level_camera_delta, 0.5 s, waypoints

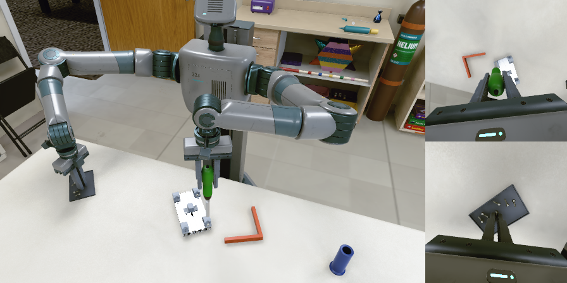R -522 874 803, 1 100 0, 37 0 93, 9. L -11 651 606, 0 100 0, -100 0 -9, 36. Base. Camera 889, 0 63 78, 100 -1 0

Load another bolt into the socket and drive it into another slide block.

R500499500501499500491 L500499500500500500490 B500500500
